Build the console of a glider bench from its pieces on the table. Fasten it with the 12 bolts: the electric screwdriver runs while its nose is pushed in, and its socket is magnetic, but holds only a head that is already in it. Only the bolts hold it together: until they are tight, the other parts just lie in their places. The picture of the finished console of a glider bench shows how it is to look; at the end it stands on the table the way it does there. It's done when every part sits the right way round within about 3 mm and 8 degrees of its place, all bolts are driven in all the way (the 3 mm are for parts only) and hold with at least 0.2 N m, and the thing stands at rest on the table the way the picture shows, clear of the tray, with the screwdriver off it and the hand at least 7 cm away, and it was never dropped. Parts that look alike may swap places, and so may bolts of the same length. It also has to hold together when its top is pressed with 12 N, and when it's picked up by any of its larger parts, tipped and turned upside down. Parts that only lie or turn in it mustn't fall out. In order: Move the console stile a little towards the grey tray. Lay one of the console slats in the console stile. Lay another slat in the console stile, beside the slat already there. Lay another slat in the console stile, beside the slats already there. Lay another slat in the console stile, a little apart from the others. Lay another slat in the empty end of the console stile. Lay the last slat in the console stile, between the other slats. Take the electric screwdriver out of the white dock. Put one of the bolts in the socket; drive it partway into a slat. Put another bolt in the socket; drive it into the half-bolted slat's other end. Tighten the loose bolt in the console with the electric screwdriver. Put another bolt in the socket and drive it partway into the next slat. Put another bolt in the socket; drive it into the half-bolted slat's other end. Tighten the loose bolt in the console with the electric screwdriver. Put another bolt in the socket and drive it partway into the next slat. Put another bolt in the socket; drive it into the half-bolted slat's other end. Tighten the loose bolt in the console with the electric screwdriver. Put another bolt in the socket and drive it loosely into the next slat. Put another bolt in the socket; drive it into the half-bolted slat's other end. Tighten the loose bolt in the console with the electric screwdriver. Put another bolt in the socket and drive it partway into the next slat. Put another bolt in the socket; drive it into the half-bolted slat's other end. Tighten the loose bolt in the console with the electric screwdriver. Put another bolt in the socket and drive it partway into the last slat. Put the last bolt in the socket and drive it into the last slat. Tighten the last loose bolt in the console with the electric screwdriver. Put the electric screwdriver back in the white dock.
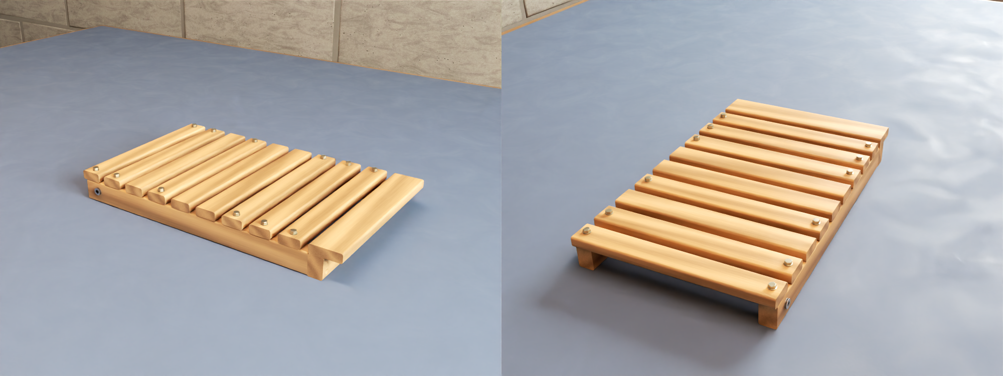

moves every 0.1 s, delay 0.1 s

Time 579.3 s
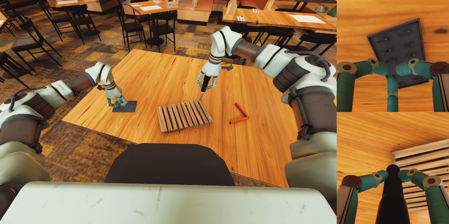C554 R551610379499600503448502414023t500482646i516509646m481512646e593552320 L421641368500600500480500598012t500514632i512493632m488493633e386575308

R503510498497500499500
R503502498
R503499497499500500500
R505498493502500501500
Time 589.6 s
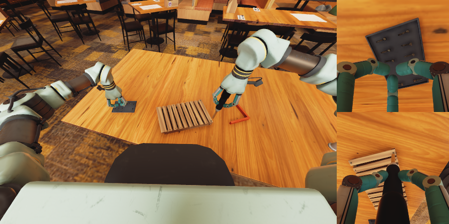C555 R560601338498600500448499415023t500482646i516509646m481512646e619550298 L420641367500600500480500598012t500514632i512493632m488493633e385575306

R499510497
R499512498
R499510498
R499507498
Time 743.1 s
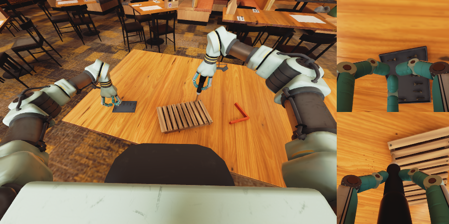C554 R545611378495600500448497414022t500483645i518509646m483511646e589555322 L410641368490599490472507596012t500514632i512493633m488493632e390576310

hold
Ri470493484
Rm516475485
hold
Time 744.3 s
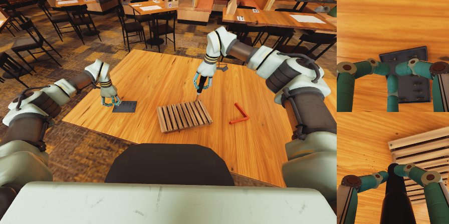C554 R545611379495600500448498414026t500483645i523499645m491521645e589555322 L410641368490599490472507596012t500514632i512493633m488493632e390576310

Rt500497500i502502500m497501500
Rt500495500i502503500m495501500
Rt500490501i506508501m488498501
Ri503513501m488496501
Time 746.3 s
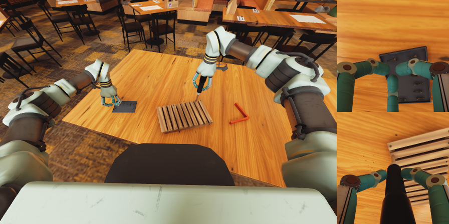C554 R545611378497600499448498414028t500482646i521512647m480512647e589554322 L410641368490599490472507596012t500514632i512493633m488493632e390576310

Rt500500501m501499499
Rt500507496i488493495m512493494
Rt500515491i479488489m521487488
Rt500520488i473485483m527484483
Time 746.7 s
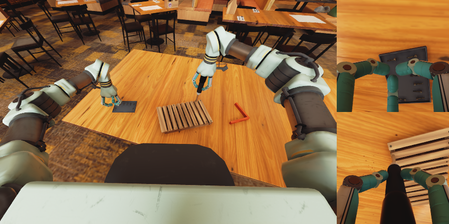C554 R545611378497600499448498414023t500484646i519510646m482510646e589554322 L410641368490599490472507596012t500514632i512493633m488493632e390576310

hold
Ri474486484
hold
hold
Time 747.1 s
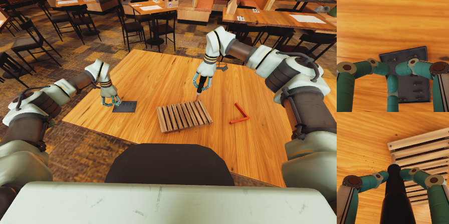C554 R545611378497600499448498414023t500484646i519510646m482510646e589554322 L410641368490599490472507596012t500514632i512493633m488493632e390576310

hold
hold
hold
hold
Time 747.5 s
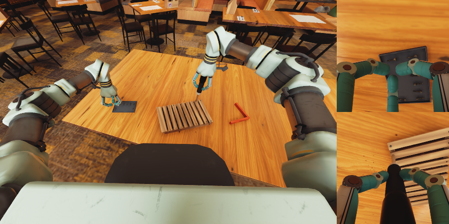C554 R545611378497600499448498414023t500484646i519510646m482510646e589554322 L410641368490599490472507596012t500514632i512493633m488493632e390576310

hold
hold
hold
hold
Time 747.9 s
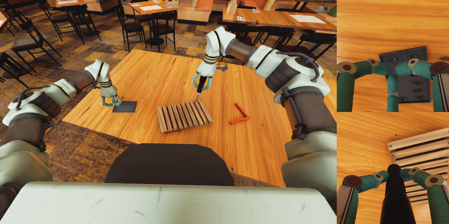C554 R545611378497600499448498414023t500484646i519510646m482510646e589554322 L410641368490599490472507596012t500514632i512493633m488493632e390576310

hold
hold
R503520496
R501510495499500497500
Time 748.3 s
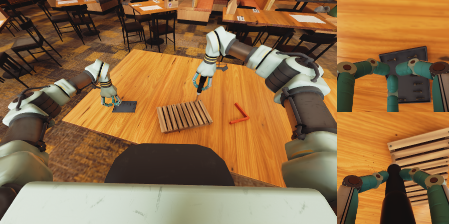C554 R545611378497600499448498414023t500484646i519510646m482509646e589554322 L410641368490599490472507596012t500514632i512493633m488493632e390576310

R499501494500500496500
R499497494501500497500
R502495493503500500500
R508497488507500505500
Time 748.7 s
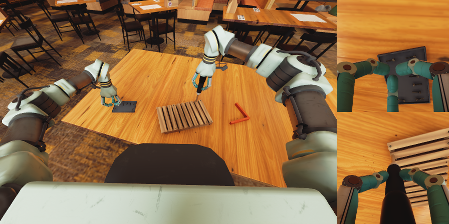C555 R544609375498600502449501414023t500484646i519510646m482509646e589553320 L410641367490599489472507596012t500514632i512493633m488493632e389576308

R513499482512500509500
R517502478516501512500e551529469
R519505476518501513500
R519507475518501514500
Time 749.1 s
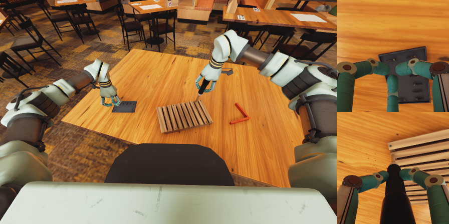C555 R548610370485597520448509415023t500484646i519510646m482509646e605560311 L410641367490599490472507596012t500514632i512493633m488493632e388575308

R518507475518500513500
R516505478515500511500
R512499483510500507500
R507489490503500503500
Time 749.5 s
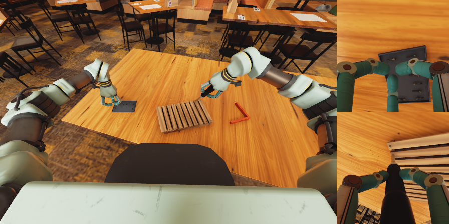C554 R553612364474590535446516417023t500484646i519510646m482509646e619569296 L410641367490599490472507596012t500514632i512493633m488493632e388576308

R500479497497500498500m526487483
R493472506490500493500
R486470513485500488500
R482472520482500486500
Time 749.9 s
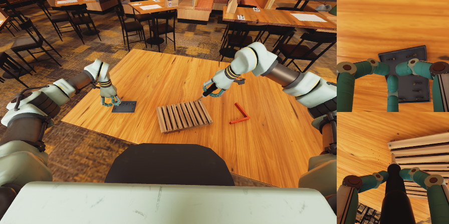C554 R552605365479594527447512416023t500484646i519510646m482509646e615562302 L410641367490599490472507596012t500514632i512493633m488493632e388576308

R480476524481500485500
R479482527481500485500
R479486525482500487500
R485490517488500491500
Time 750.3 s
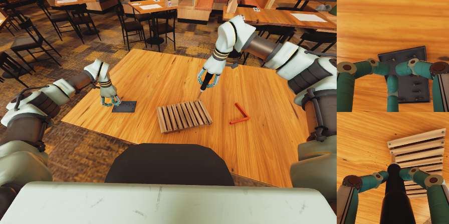C555 R545599374497600502448501414023t500484646i519510646m482509646e595549317 L410641367490599490472507596012t500514632i512493633m488493632e389575308

hold
hold
R502498499
hold
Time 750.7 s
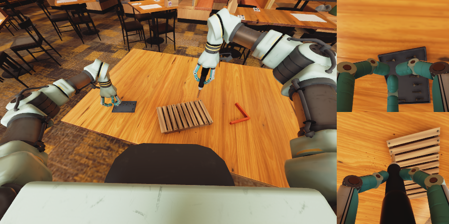C555 R544598375500600499448499414023t500484646i519510646m482509646e588546320 L410641367490599490472507596012t500514632i512493633m488493632e388575308

hold
hold
hold
hold
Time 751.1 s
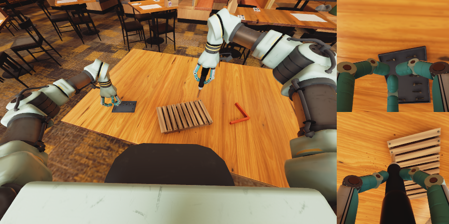C555 R544598375500600500448500414023t500484646i519510646m482509646e588546320 L410641367490599490472507596012t500514632i512493633m488493632e389576308

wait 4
Rm527488484
hold
hold
Ri474487483
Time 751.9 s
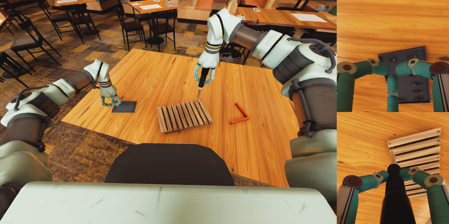C555 R544598375500600500448500414023t500484646i519510646m482509646e588546320 L410641367490599490472507596012t500514632i512493633m488493632e389576308

hold
hold
hold
hold
hold
hold
hold
Ri473487483
hold
hold
Rt500518490
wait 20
R501497496
R503493486i473488483
R507488473
R510489456
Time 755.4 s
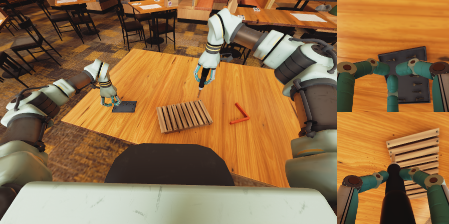C555 R545597370500600500448500414023t500484646i519510646m482509646e591545318 L410641367490599490472507596012t500514632i512493633m488493632e389576307

R513493444i473487483m527488483
R515498436
R517499434499500501500
R517498434
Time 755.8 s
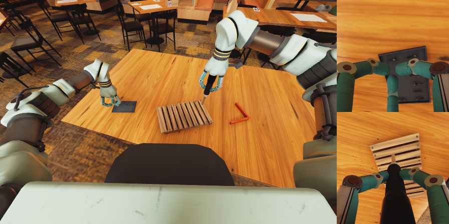C555 R550596350499600501448500414022t500484646i519510646m482509646e605546311 L410641367490599490472507596012t500514632i512493633m488493632e388576308

R516497438
R511504454
R505512473
R501517489
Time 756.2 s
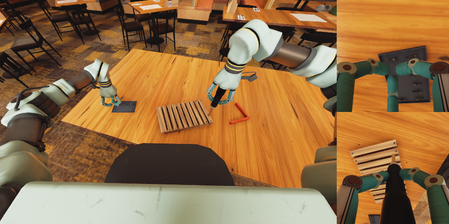C554 R553597337499600500448500414022t500484646i519510646m482509646e614549303 L410641367490599490472507596012t500514632i512493633m488493632e388576308

R499515496
R499509498
hold
hold
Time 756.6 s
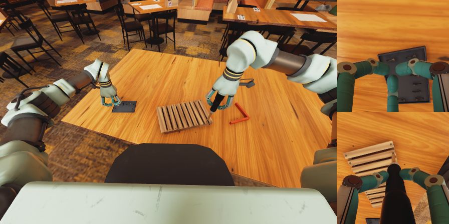C555 R553602336499600499448499414022t500484646i519510646m482509646e615552303 L410641367490599490472507596012t500514632i512493633m488493632e389576308

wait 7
Rt501518490
Rt501518490
Rt501518490
Rt501518490
Rt501518490
Rt501518490
Rt501518490
Rt501518490
Rt501518490
Rt501518490
Rt501518490
Rt501518490
Rt501518490m528489483
Rt501518490
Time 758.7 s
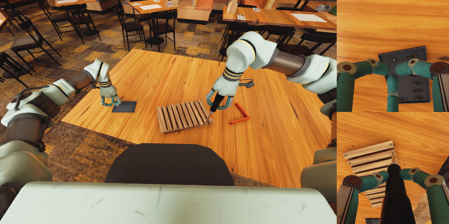C555 R553602336499600499448499414022t500484646i519510646m482509646e615552303 L410641367490599490472507596012t500514632i512493633m488493632e389576308

Rt501518490
Rt501518490
Rt501517490m527488483
Rt501517490
Rt501518490
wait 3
R500499499
R500503500
R500507500
R499509500i472488482
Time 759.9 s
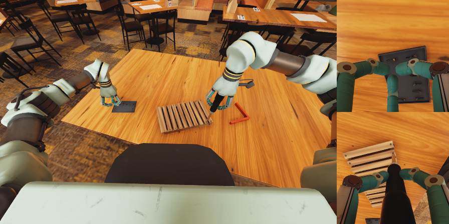C555 R553603336499600499448499414022t500484646i519510646m482509646e615552303 L410641367490599490472507596012t500514632i512493633m488493632e389576308

R499508499
R499506498t501517491
R500503498t501517491
Rt501517491
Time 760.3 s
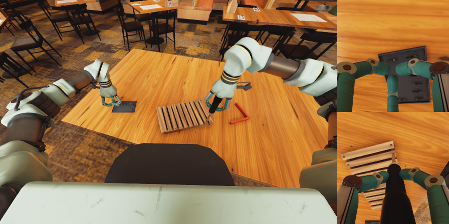C555 R552606336499600499448499414022t500484646i519510646m482509646e614554303 L410641367490599490472507596012t500514632i512493633m488493632e389576308

Rt501517491
Rt501517491
Rt501517491
Rt501517491
Rt501517491
Rt501517491
Rt501517491
Rt501517491
Rt501517491
Rt501517491
Rt501517491
Rt501517491m528489483
Rt501517491
Rt501517491
R500500499t501517491
R500501499t501517491
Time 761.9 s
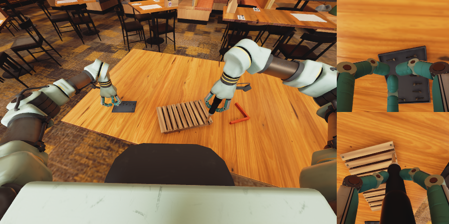C555 R552607336499600499448499414022t500484646i519510646m482509646e615554303 L410641367490599490472507596012t500514632i512493633m488493632e389576308

R500502499t501517491
R500501499t501517491
R500501499t501517491
R500501499t501517491
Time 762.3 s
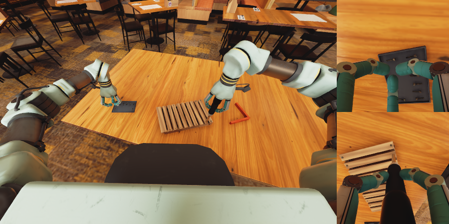C555 R552608336499600499448499414022t500484646i519510646m482509646e615555303 L410641367490599490472507596012t500514632i512493633m488493632e389576308

R501502498t501517491
R501503498t501517491
R501504498t501517491
R501505498t501517491
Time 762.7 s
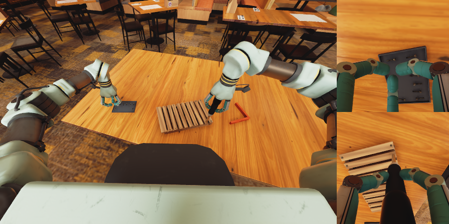C554 R553608337499600500448499414022t500484646i519510646m482509646e615555303 L410641367490599490472507596012t500514632i512493633m488493632e389576308

Rt501517491
Rt501517491
Rt501517491m528488483
Rt501517491
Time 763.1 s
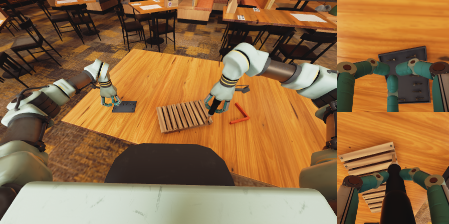C554 R553609337499600500448499414022t500484646i519510646m482509646e615556303 L410641367490599490472507596012t500514632i512493633m488493632e389576308

Rt501517491
Rt501517491
Rt501517491
Rt501517491
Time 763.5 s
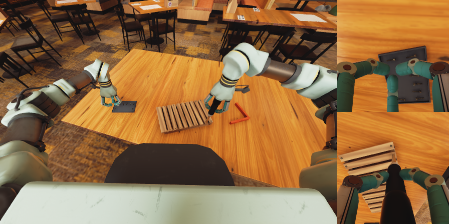C554 R553609336499600500448499414022t500484646i519510646m482509646e615556303 L410641367490599490472507596012t500514632i512493633m488493632e389576308

Rt501517491
Rt501517491
Rt501516491
Rt501516491
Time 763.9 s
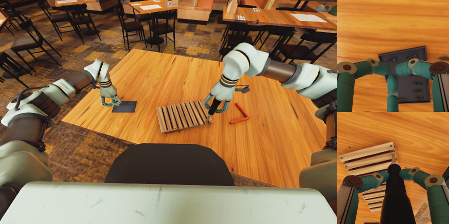C554 R553609336499600500448499414022t500484646i519510646m482509646e615556303 L410641367490599490472507596012t500514632i512493633m488493632e389576308

Rt501516491
Rt501516491
R501504498t501516491
R501507498t501516491
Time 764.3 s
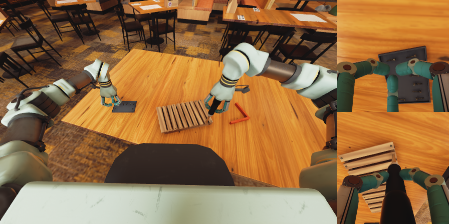C554 R553609336499600500448499414022t500484646i519510646m482509646e615556303 L410641367490599490472507596012t500514632i512493633m488493632e389576308

R501511498t501516491
R501513498t501516491
R500516498t501516492
R500519498t500518490i475486484m526486484
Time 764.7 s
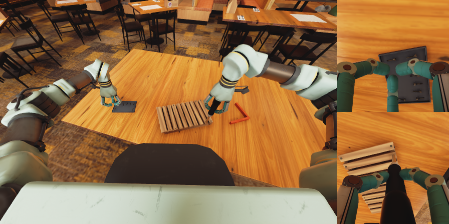C554 R553610337499600500448500414022t500484645i519510646m482509646e615557303 L410641368490599490472507596012t500514632i512493633m488493632e389576309

R500520498
hold
hold
hold
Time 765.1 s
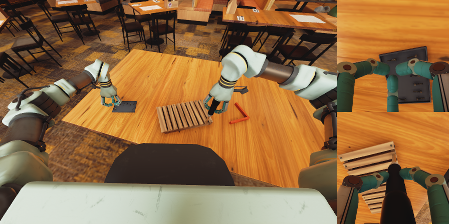C554 R553610338499600500448500414022t500484645i520509646m483509646e615557304 L410641368490599490472507596012t500514632i512493633m488493632e390576310

hold
hold
hold
R503519498
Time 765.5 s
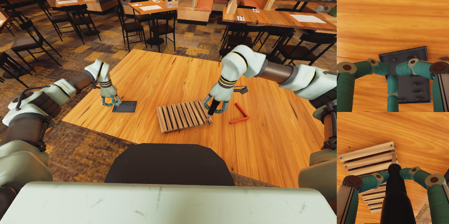C554 R553611338499600500448500414022t500485645i520509646m483509646e615557304 L410641368490599490472507596012t500514632i512493633m488493632e390576310

R503520498
hold
R503520497
hold
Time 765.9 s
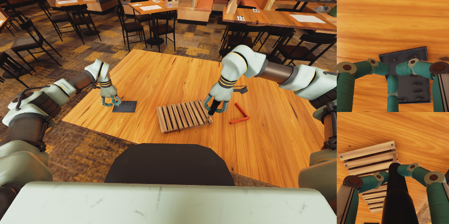C554 R553611338499600500449500414022t500485645i524504645m487514645e615557304 L410641368490599490472507596012t500514632i512493633m488493632e390576310

R503520497499501500500
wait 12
R503521496t500509496i484495494m511490494
Rt500501500i499500500m501500500
Rt500498500i501501500m499501500
Rt500497500i502501500m498501500
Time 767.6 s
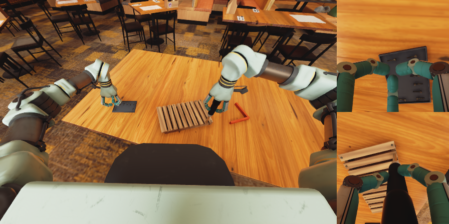C554 R553611338498600501448500414026t500484646i525504646m486516646e615557304 L410641368490599490472507596012t500514632i512493633m488493632e390576310

Rt500496500i502502500m497501500
Rt500490500i505506500m492502500
Rt500490500i504509500m490501500
Rt500492501i501508501m492499501
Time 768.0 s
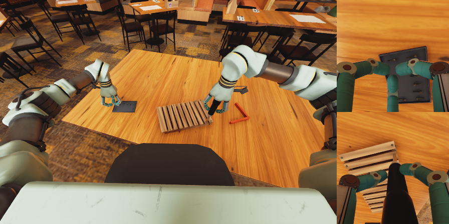C554 R553611338498600501448500414039t500475646i529510646m480517646e615557304 L410641368490599490472507596012t500514632i512493633m488493632e390576310

Rt500496501i497505501m495499501
hold
R503521496498500499500m499499500
R503521495496500498500t500499500m499499500
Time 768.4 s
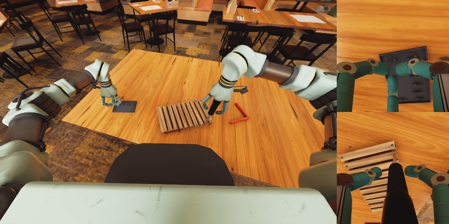C554 R553611338498600501448500414043t500471646i527515647m475516647e615557304 L410641368490599490472507596012t500514632i512493633m488493632e390576310

R503521495495500498500
R503521495
Rt500505500i495498500m505497500
hold
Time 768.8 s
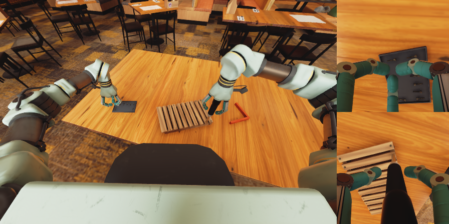C554 R553611338500600498448498415043t500470646i526514647m475515647e614557305 L410641368490599490472507596012t500514632i512493633m488493632e390576310

Rt500505500i495498500m505497500
Rt500505500i495497500m505497500
Rt500505500i495497500m505497500
Rt500505500i499500500m505497500
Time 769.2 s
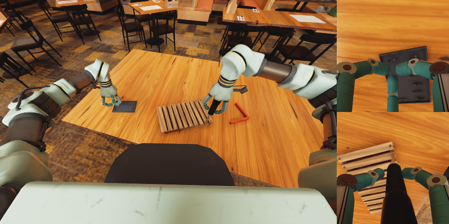C554 R553611338500600498448498415029t500478646i521512647m481511647e614557305 L410641368490599490472507596012t500514632i512493633m488493632e390576310

Rt500505500i500500499m503498500
Rt500505500m501500499
Rt500501500i497498499m503498499
Rt500507496i487492495m513493494
Rt500515491i477487488m522487487
Rt500520488i472484482m528484481
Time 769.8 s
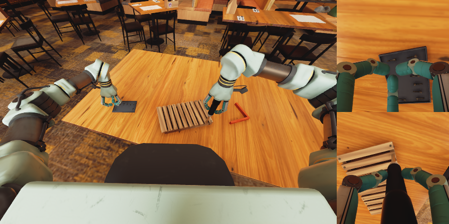C554 R553611338500600498448498415023t500483646i520511647m484509647e614557305 L410641368490599490472507596012t500514632i512493633m488493632e390576310

hold
hold
Rt500519490i473484483
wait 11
R503514495499500499500
R503504494501500500500
R503499494502500501500
R504496495502500502500
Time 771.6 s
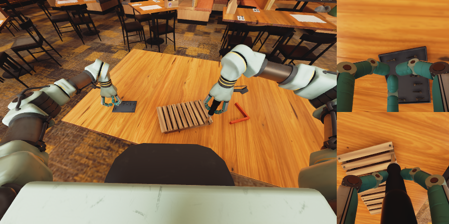C554 R553610336499600499448499414023t500483646i520511647m484508647e615557303 L410641368490599489472507596012t500514632i512493633m488493632e389576309

R509496494502500505500
R516498492504500511500
R523500490505500516500
R528502489506500520500
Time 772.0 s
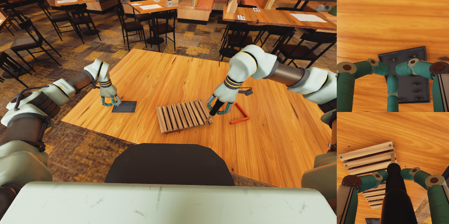C555 R556609334489599503449497414023t500483646i520511647m484508647e622559295 L410641367490599490472507596012t500514632i512493633m488493632e389575308

R529504489507500522500
R530505488507500523500
R527504489506500520500i473485483
R522501491505501515500t500520489
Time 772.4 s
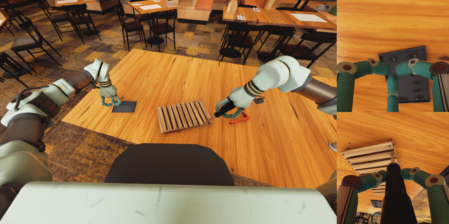C554 R564611332464593511450491414023t500483646i520511647m484508647e634564275 L410641367490599490472507596012t500514632i512493633m488493632e388576308

R514494494
R506485497500500500500m527486482
R495477501497500492500
R484472504495500485500
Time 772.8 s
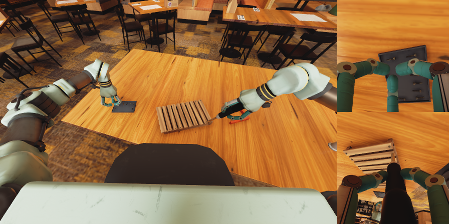C554 R567607331462592511450490414022t500483646i520511647m484508647e636563270 L410641367490599490472507596012t500514632i512493633m488493632e388576309

R475472507494500480500
R470474509493500477500
R467478509493500476500
R466484509493500476500
